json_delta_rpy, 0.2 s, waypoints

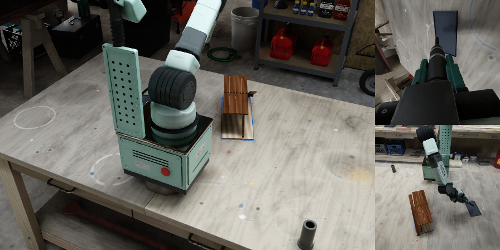R 413 247 161, -22 67 -71, 28 -66 -70, 31. Camera -927 -554 1003, 72 37 -58, 45 -89 -1

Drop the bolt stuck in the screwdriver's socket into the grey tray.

{"arm": {"position": {"x": -3.1, "y": 17.8, "z": -23.2}, "rotation": {"roll": -0.5, "pitch": 2.0, "yaw": 3.7}, "grip": 0.00}}
